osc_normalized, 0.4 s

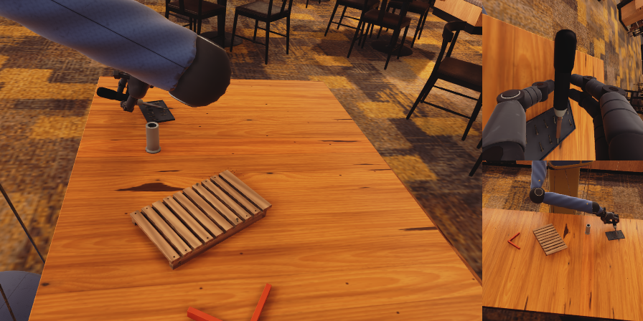R 587 247 70, -20 68 -71, 34 73 60, 23, tips 0 -24 176, 15 21 177, -15 21 178. Base. Camera 274 -962 708, 46 67 -58, 86 -50 10

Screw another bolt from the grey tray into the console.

[0.016, -0.005, -0.018, 0.000, 0.000, 0.000, 0.90, 0.000, 0.000, 0.000, 0.000, 0.000, 0.000, 0.000, 0.000, 0.000, 0.000, 0.000, 0.000]
